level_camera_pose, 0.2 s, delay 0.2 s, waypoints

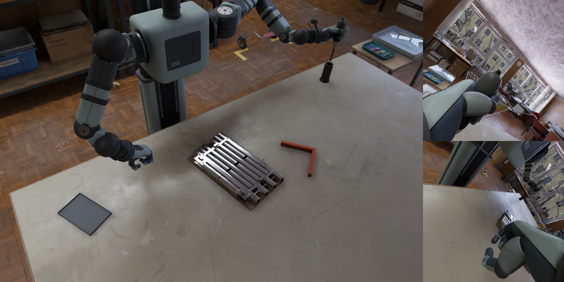R -222 851 720, 5 100 -4, 68 0 74, 5, tips 15 27 90, 15 52 92, 5 36 62, -8 34 55. L 592 682 1310, 74 -10 -67, -67 7 -74, 0, tips 31 -55 86, 17 -28 62, 5 -27 61, -7 -24 56. Base. Camera 939, 1 71 70, 100 -1 0
R445713430505600496568500574005t500500500i500500500m500500500r500500500 L648671578574490433433507426000t500500500i500500500m500500500r500500500 B500500500

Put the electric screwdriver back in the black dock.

R444713430505600496568499573005 L649672578574491433434507426000t497494496i503492483m500491485r498488489
